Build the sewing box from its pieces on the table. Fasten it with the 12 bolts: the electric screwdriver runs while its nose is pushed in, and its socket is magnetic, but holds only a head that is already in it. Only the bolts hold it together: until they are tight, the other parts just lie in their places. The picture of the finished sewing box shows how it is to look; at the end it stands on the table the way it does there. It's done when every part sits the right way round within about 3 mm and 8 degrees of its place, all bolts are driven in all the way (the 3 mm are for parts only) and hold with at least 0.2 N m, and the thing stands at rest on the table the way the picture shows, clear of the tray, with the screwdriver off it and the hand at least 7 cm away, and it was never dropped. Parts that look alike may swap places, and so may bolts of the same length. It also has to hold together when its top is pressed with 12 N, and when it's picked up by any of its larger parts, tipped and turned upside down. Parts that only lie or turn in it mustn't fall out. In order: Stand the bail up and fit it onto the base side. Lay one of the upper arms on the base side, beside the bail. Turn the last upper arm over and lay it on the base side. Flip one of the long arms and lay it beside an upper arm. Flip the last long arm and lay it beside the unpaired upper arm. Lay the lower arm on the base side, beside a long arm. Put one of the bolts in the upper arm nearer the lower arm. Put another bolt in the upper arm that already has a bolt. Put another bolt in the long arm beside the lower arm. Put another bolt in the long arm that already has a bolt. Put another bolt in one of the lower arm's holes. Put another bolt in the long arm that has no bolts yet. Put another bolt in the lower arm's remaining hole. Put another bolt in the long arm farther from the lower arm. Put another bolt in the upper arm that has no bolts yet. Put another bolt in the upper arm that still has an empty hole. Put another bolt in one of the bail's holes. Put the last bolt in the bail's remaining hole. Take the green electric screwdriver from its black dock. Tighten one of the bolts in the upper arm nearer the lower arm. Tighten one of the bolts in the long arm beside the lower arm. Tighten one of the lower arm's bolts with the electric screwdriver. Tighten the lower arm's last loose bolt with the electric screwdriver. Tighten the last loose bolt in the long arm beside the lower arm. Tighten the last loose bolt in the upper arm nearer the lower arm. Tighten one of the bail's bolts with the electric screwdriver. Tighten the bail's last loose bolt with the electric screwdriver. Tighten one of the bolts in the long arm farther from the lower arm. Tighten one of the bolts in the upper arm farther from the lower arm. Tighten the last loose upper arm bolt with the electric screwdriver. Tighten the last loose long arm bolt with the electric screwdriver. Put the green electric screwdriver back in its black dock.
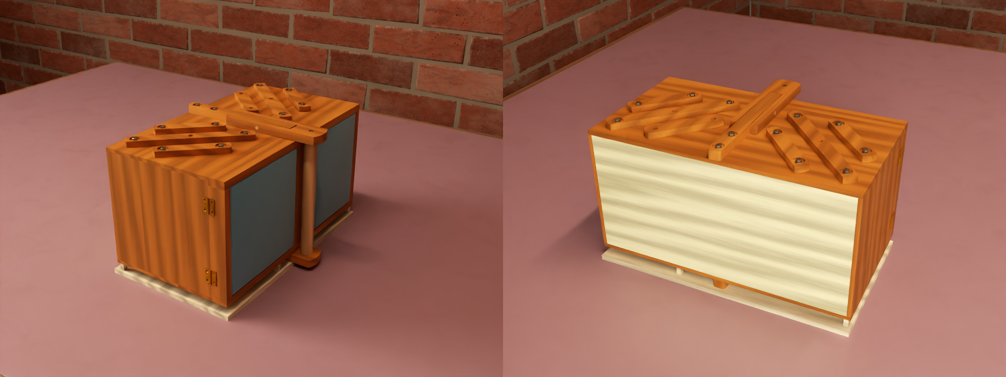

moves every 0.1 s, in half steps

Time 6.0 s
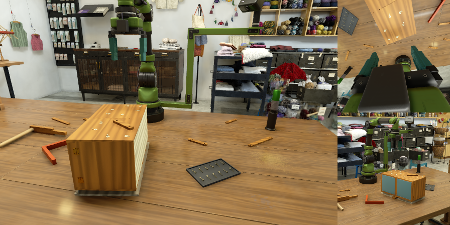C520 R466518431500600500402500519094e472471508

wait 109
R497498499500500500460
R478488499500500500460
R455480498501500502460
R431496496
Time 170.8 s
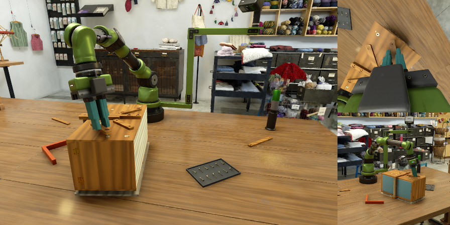C520 R458556373519597482431500427015e446502461

hold
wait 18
R500502500
R500504500
R500508500
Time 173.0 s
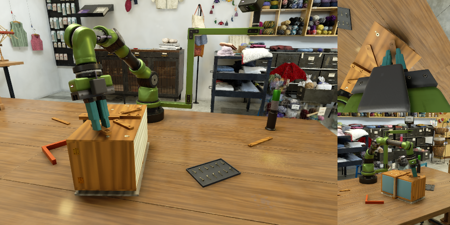C520 R458556373519597482431500427015e446502460

R500512500
R501512502500498500500
R500508500
R500504500500500500500
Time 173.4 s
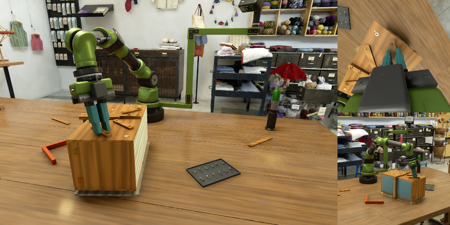C520 R458558373519597482432500427015e445502461

R500504500
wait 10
R500500500
R500500500500500500515
R500500500500500500509
hold
hold
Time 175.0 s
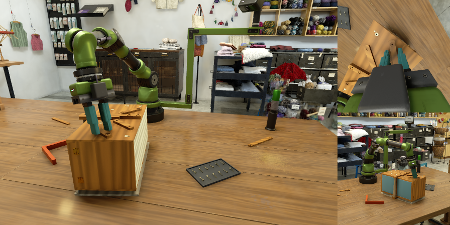C520 R458559373519597482432500427030e445502460

R500494500
R500480500
R500468500
R500466500
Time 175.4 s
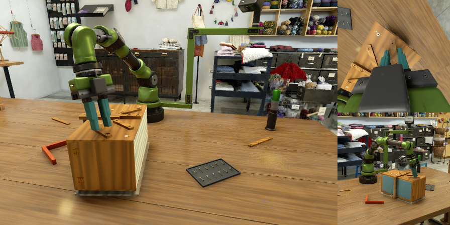C520 R458555373519597482432500427024e446501461

R500476500
R500488500
hold
hold
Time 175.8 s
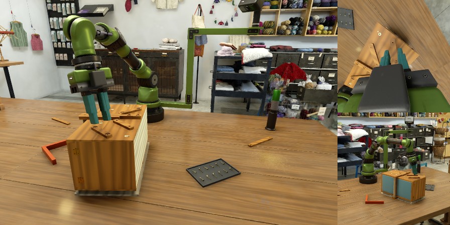C520 R458552373519597482432500427024e447501460

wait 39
R500500500500500500526
R487488505502500503500
R467470515504500507500
R440470532513500518500
R414482547523502531500
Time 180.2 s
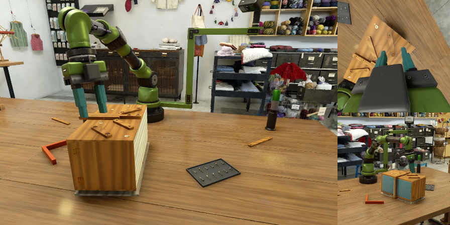C520 R451547376512598487432499427049e448500461

R404494558527502538500
R403502563527500538500e499488510
R406506569527500538500
R407510570526500536500
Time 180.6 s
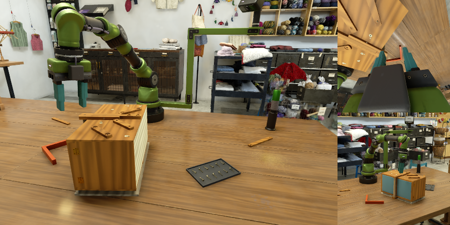C520 R430547389485599505432494427050e449497463

R410512573525500534500
R412514576525498534500
R417514576524498533500
R422514577523498531500
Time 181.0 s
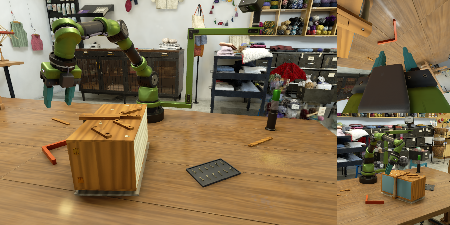C520 R412550405461590522435490424050e448492469

R426514580523498528500e494480529
R431516584523498528500
R434520585522498526500
R436520585520498526500
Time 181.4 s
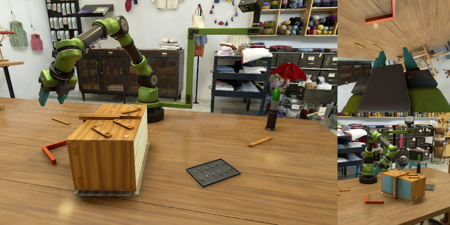C520 R396554423443575534439490422050e448488475

R442522587517498522500
R446524587518498519500
R450526589516498516500
R454530589513496511500e488488530
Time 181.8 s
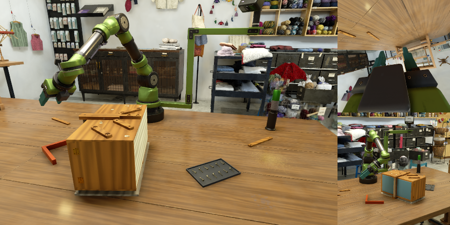C520 R386558440433562542441491420050e447485480

R460532590507496505500
R464536590504498500500
R469538590503498498500
R471542589505498497500
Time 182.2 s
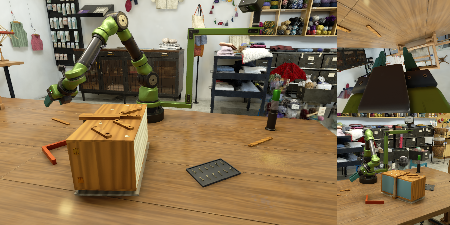C520 R376567462430558543444494418050e445482488

R476544590505498497500
R482548589505496497500
R485554585503496498500e476504519
R487560581503496498500
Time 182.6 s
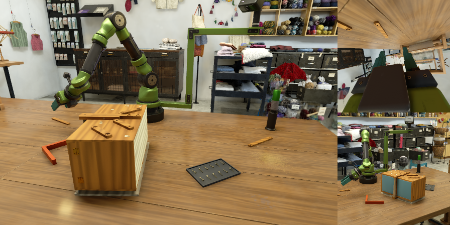C520 R372577481430557543446498416050e441482492

R493562564503498498500
R499558542
R499540522502500499500
R500516507
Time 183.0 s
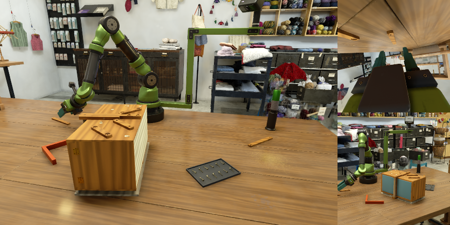C520 R371589491431557544447500415050e434486491

hold
hold
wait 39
R500500500500500500497
R500502500500500500508
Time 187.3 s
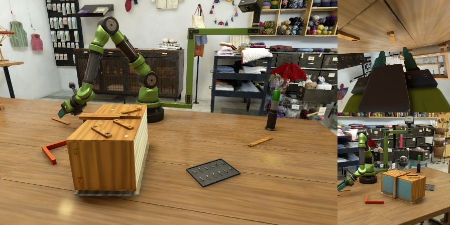C520 R371589491431557544447500415050e434486491

R500506500
R499510498
R501512497
R503520498500500500497
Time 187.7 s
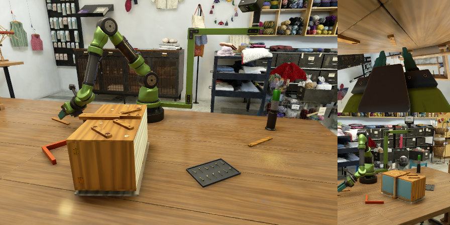C520 R371591491431557544447500415048e433488489

R503530498
R502530496
R501524497500500500496
R502516499500500500497
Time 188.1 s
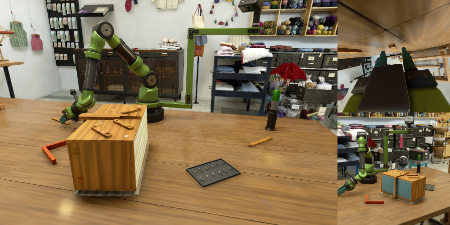C520 R371597490431557544446500416042e429491486

R500512500
R500510500499498498497
R500508500
R502504499500500500497
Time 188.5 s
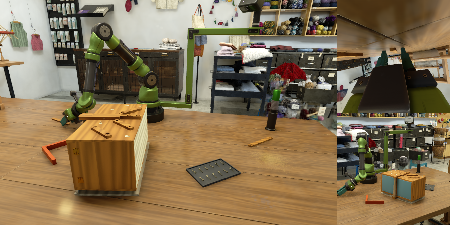C520 R371599490431558543447500415036e428493486

Re495502503
R500500500500500500497
hold
R500500500500500500497
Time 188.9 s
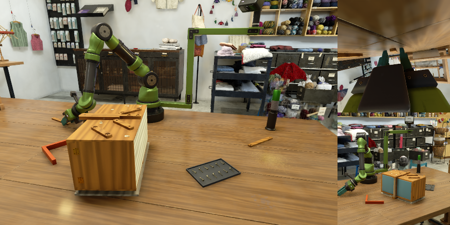C520 R371599490431558543447500415030e428493486

hold
R500500500500500500497
hold
R500500500500500500497
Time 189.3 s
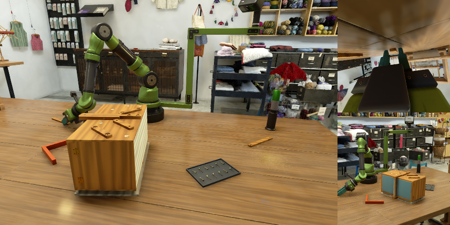C520 R371599490431558543447500415024e428493486

hold
R500500500500500500497
hold
R500500500500500500497
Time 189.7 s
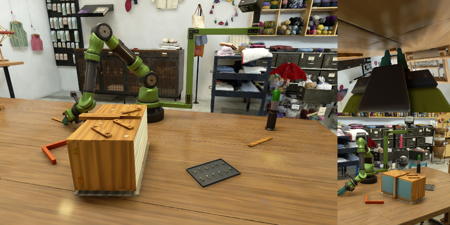C520 R371599490431558543447500415018e428493486

hold
R500500500500500500497
hold
R500500500500500500497
hold
hold
R500500500500500500496
R500500500500500500508
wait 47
R500496500
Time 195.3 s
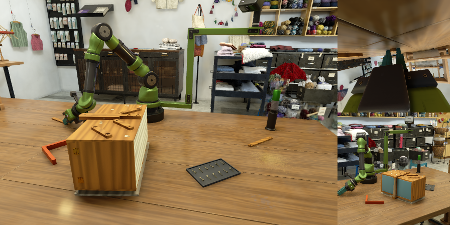C520 R371599490431557543447500415016e428493486

R499472494
R497444488496500500500
R496426470479504496500
R496422454460506491500
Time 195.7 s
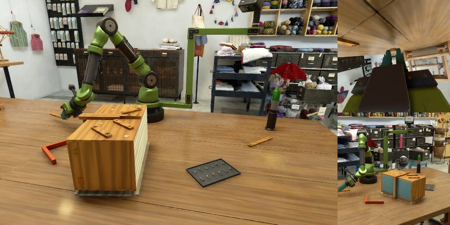C520 R371589487432561540446495416016e435486492

R495432443449508488500
R495446440449510488500
R497456439453510486500e539478524
R497464439455510487500
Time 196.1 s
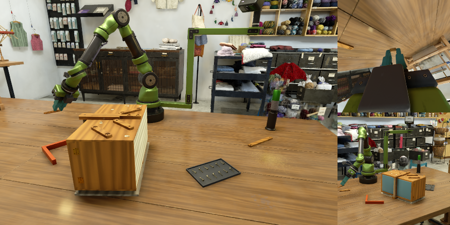C520 R370576474440578519439471426016e445477502

R497468439457510486500e521490509
R497474446460510486500
R497478446461508485500e507496505
R499480450463510484500
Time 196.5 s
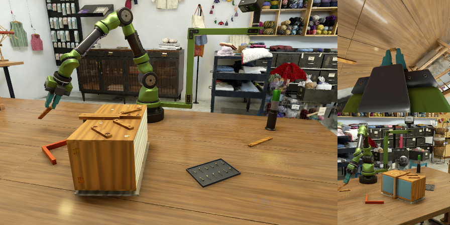C520 R369570462450586498430458442016e448476503

R499480447465510483500e498500501
R499484450465510483500
R499486447464510482500e490504499
R499486447463512480500
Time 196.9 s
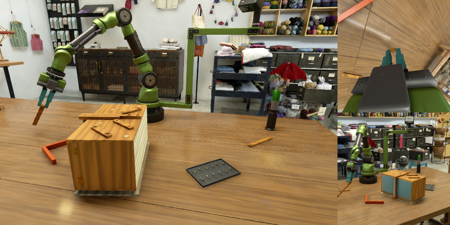C520 R369566451460589478421454459016e447476503

R499486443462512478500e481508495
R497488444463512475500
R499490438462510474500e473514493
R501492437459512473500e472514491
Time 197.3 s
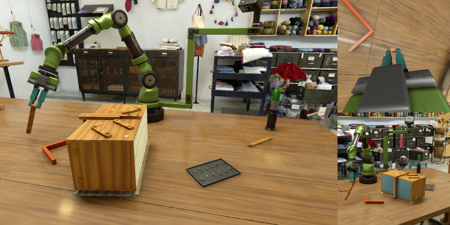C520 R368564439472586457411460479016e441479503

R501494435457512469500e468518489
R499496438457512465500e464522486
R500500440458512464500e460526484
R500504444460510467500e460528484
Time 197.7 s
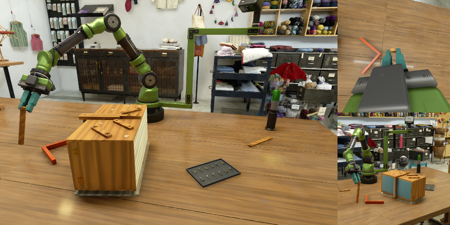C520 R368563426487573433402480497016e434483499

R500508456466508469500e463528484
R502512467472506475500e468528484
R500520477481504483500e477522484
R499524487491502492500e486518480
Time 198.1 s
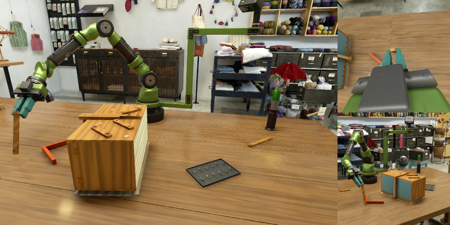C520 R368566418496560420400498503016e427489496

R500516496
R501506497499500498500
hold
hold
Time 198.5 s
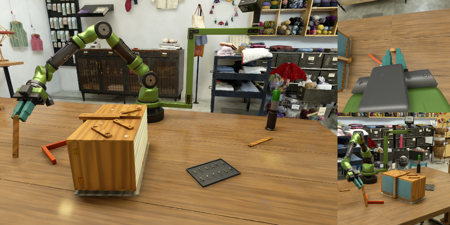C520 R368568417497558419400500504016e426490494

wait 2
R500500504
R501504522e505496501
R502510543e508492502
R502512552e509492504
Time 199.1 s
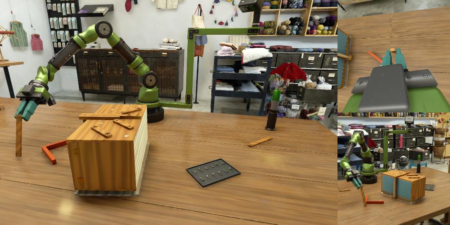C520 R369569422497558419400500504016e427490494

R502512552
R501512550e502494508
R501514550
R502516552504500500500e504496500
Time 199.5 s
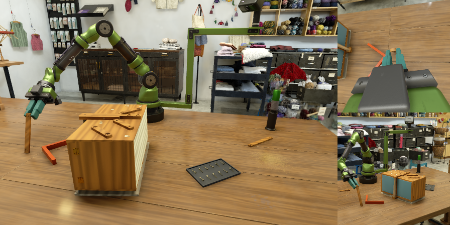C520 R369572433497558419400500504016e428488496

R502520555512500500500
R503526554522500499500
R502528555531500498500
R503526545531500498500
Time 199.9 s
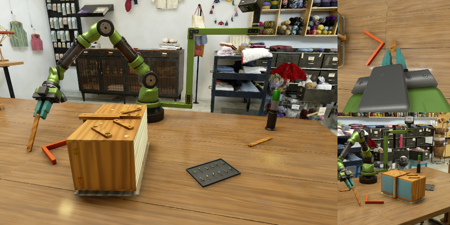C520 R369577445497569428400500504016e430487496

R501522534530500499500
R500520528530500499500
R500518528530500499500
R501520525530500499500
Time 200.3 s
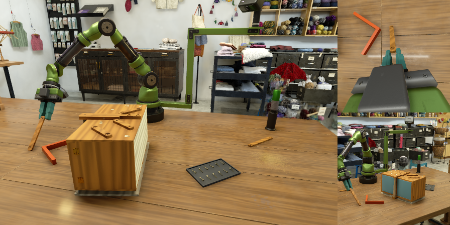C520 R370581451498582443400500504016e432487493

R500522523530500499500
R501522522530500499500
R501522522530500499500
R500522521530498499500
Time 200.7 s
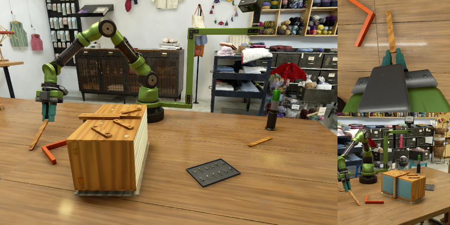C520 R370586456499593464400500504016e434488487

R500524516528500500500
R500524516527500498500
R502524515527500498500
R502532515528500500500
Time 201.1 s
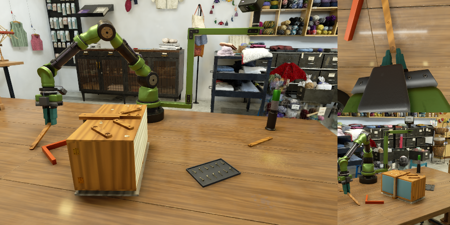C520 R370591460500599484400500504016e434491480

R500540516528500500500
R501542513521500500500
R501536509511500498500
R501526502504500500500
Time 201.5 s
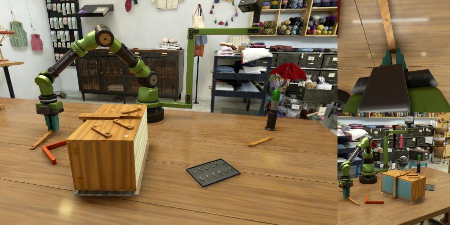C520 R370598462500600498400500504016e433497474

R500518500
R500510500
hold
hold
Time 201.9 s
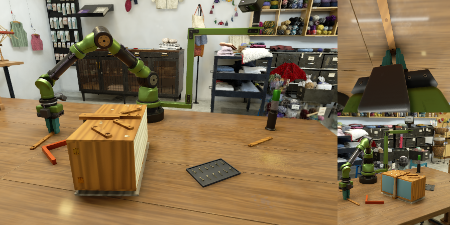C520 R370602463500600500400500504016e432498473

hold
hold
hold
R500500500500500500514
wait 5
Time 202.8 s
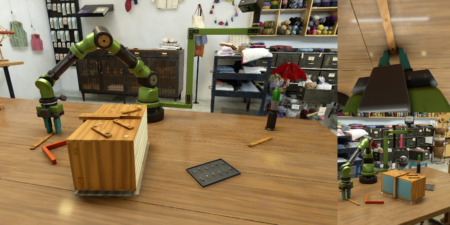C520 R370602463500600500400500504030e432498473

R500500496
R499496482
R499492466
R499486454
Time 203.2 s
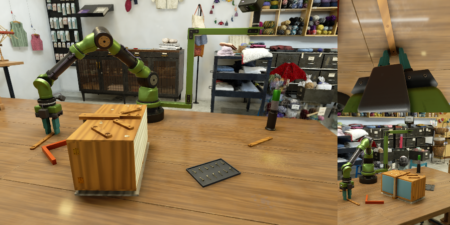C520 R370601460500600499400500504030e433499472

R498484448
R497484444
R498486445
R499488454
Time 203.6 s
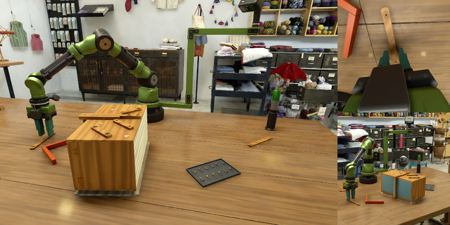C520 R369598447500600500400500504030e434502468

R499490466
R501496481
R500500493
hold
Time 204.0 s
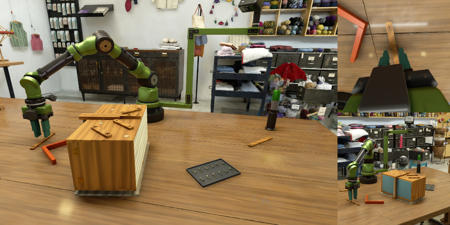C520 R369596443500600500400500504030e434503467

hold
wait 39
R500500500500500500503
R500506500
R498512501
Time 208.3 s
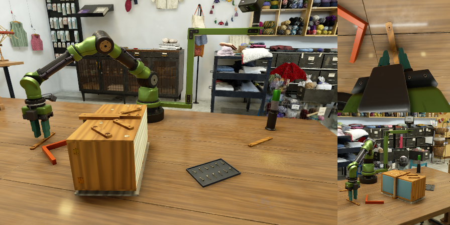C520 R369597443500600499400500504030e434503467

R498516501
R500516500500500500495
R500516500
R500514500
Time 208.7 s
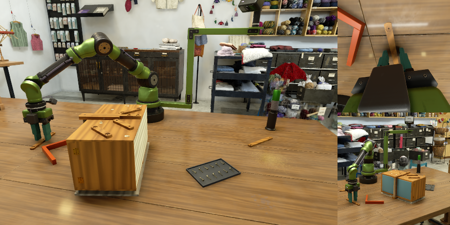C520 R369601443500600500400500504033e433505466

R500508500500500500504
R500506500
hold
hold
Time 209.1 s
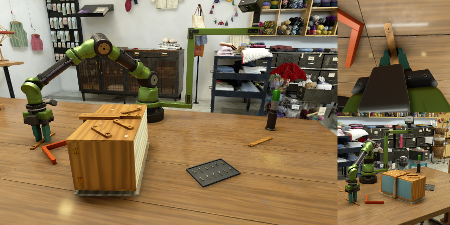C520 R369602443500600500400500504027e432505466

R500500500500500500473
hold
hold
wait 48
R500490500
